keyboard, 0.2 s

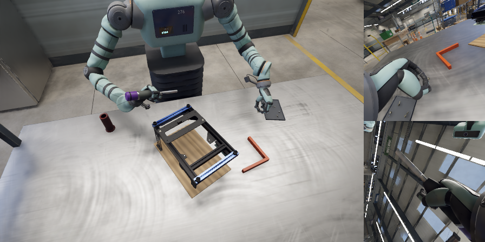R -106 487 508, 67 -9 -74, 34 -85 41, 0, tips 31 55 86, 16 28 62, 4 27 61. L 343 668 594, -28 92 -29, -52 11 85, 0, tips 15 -34 89, 16 -45 91, 6 -37 56. Base. Camera 744, -3 77 64, 100 4 0

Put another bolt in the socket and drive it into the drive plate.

R> a1 r1 s1 L> a29 r10 s8 k1 q1 j1
